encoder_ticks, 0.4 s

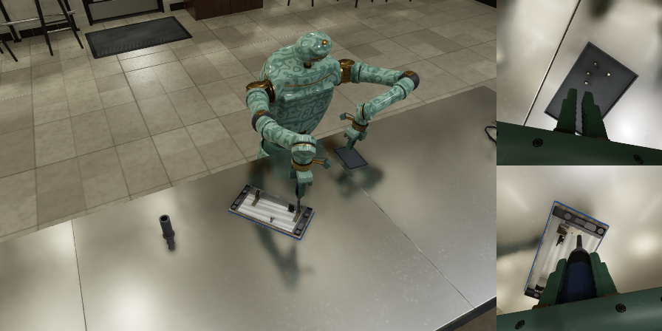R joints 121 26 -81 35 137 -136 -15, 698 -339 201, 0 2 -100, 97 -26 -1, 30. L joints 119 34 -101 118 -104 88 -110, 455 80 62, -9 -15 -99, -25 96 -12, 9. Torso joints 148. Base. Camera 1472 -873 1192, -67 29 -68, 41 91 -2
3423,2348,1126,2444,3604,501,1877,30,3404,2430,902,3387,860,3046,798,9,148,0,0,2048

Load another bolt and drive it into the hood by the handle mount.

3397,2358,1128,2464,3565,537,1857,0,3466,2413,833,3478,802,3067,679,9,148,0,0,2048
